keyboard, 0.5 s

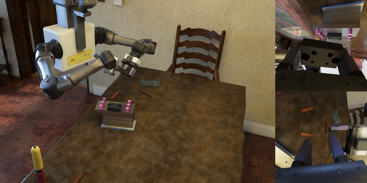R -117 741 1496, 11 70 70, 35 -69 63, 40. L -45 784 1558, -45 70 -55, 80 5 -59, 77. Base. Camera 1046, 2 51 86, 100 -4 0

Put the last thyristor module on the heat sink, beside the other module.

R> a66 f11 s27 L> a8 f6 s22 k4 e20 l7 x14
